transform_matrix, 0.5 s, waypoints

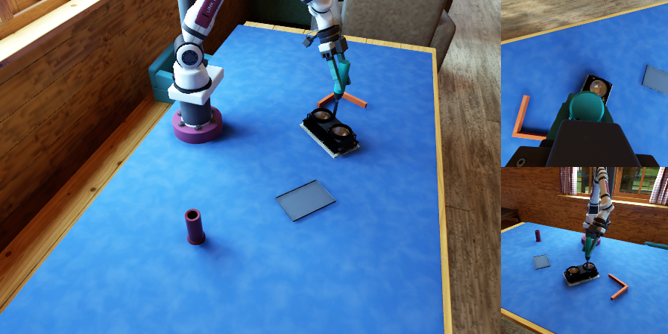R 452 134 191, 45 -21 -87, -41 -91 1, 33. Camera 486 -901 814, -22 67 -71, 95 31 0
matrix: 0.790 -0.412 0.453 0.452 -0.353 -0.911 -0.212 0.134 0.500 0.008 -0.866 0.191; gripper: 0.033

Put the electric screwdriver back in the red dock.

matrix: 0.790 -0.412 0.454 0.452 -0.355 -0.911 -0.209 0.134 0.500 0.004 -0.866 0.191; gripper: 0.000
